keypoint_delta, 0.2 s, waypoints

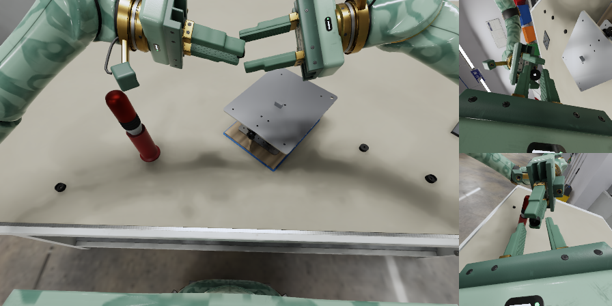R 31 200 297, -97 22 -5, -16 -50 85, 36. L 6 197 291, 97 25 -6, -20 86 47, 19. Base. Camera 446, 0 86 51, 100 0 0

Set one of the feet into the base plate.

R496500499500499499500499499 L500500500501496498499504502 B500500500
